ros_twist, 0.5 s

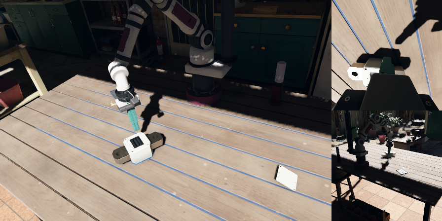R 389 -105 65, 4 7 -100, -87 49 0, 0. Camera 872 454 650, -63 -51 -59, -54 83 -14

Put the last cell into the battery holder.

twist: {linear: {x: 0.062, y: -0.012, z: -0.062}, angular: {x: 0.09, y: -0.02, z: 0.00}}
gripper: {position: 0.000}
